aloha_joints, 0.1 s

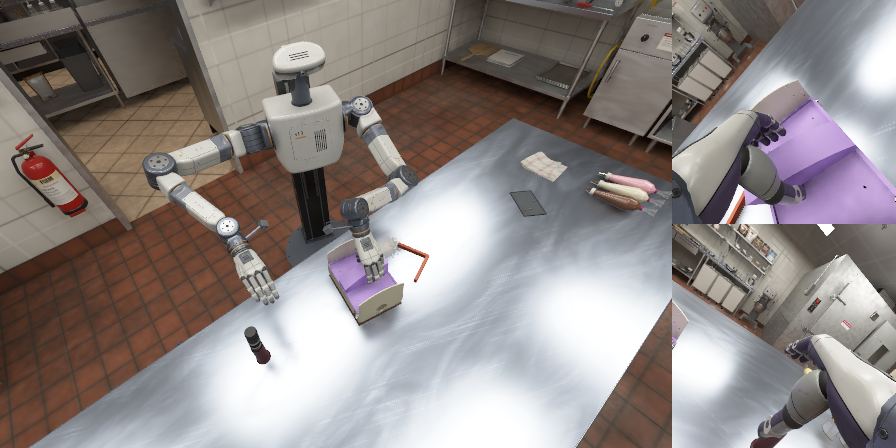R joints 113 67 -127 106 10 -20 91, 658 -299 228, 55 15 -82, 79 22 57, 96, tips 15 -12 123, 21 106 124, 4 106 125, -13 107 121, -28 104 102. L joints 62 12 -58 87 26 -93 58, 637 16 133, -1 0 -100, -100 -8 1, 76, tips 15 -1 124, 21 -93 125, 4 -92 125, -13 -93 122, -28 -93 108. Torso joints 633. Base. Camera 1206 -218 1075, -64 17 -75, 33 94 -7
[1.080, 0.210, -1.013, 1.515, 0.456, -1.630, 1.021, 0.79, 0.015, -0.001, 0.124, 0.021, -0.093, 0.125, 0.004, -0.092, 0.125, -0.013, -0.093, 0.122, -0.028, -0.093, 0.108, 1.977, 1.161, -2.216, 1.855, 0.172, -0.342, 1.591, 1.00, 0.015, -0.012, 0.123, 0.021, 0.106, 0.124, 0.004, 0.106, 0.125, -0.013, 0.107, 0.121, -0.028, 0.104, 0.102, 0.633, 0.000, 0.000, 0.000]

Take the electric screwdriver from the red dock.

[1.136, 0.219, -1.005, 1.532, 0.503, -1.670, 1.015, 0.80, 0.015, -0.001, 0.124, 0.021, -0.093, 0.126, 0.004, -0.092, 0.125, -0.013, -0.092, 0.122, -0.028, -0.094, 0.108, 1.991, 1.160, -2.225, 1.857, 0.184, -0.342, 1.584, 1.00, 0.015, -0.012, 0.123, 0.021, 0.106, 0.124, 0.004, 0.106, 0.125, -0.012, 0.106, 0.122, -0.028, 0.103, 0.103, 0.630, 0.000, 0.000, 0.000]
